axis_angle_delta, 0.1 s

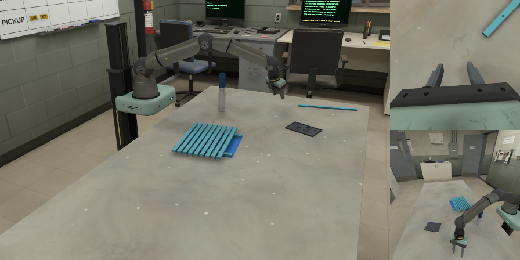R 741 300 61, 15 43 -89, 86 -51 -10, 50. Base. Camera 1150 -1594 725, -41 81 -42, 90 44 -2

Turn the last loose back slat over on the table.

position: 1.8 0.4 0.0; rotation: 0.35 -0.39 -0.85 8.8
base: 0.0 0.0 0.0
